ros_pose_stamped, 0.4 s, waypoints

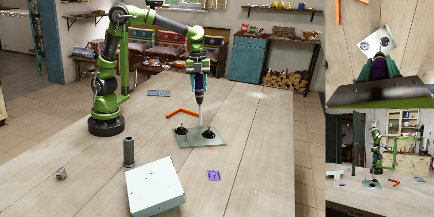R 390 134 989, 15 -3 -99, 96 23 14, 37. Camera 668 -895 1361, -36 84 -41, 91 41 4
pose: {position: {x: 0.3897, y: 0.1337, z: 0.9887}, orientation: {x: 0.619, y: 0.782, z: 0.035, w: 0.067}}
gripper: {position: 0.0374}

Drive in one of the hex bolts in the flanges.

pose: {position: {x: 0.3984, y: 0.1521, z: 0.9697}, orientation: {x: 0.599, y: 0.797, z: 0.035, w: 0.071}}
gripper: {position: 0.0275}
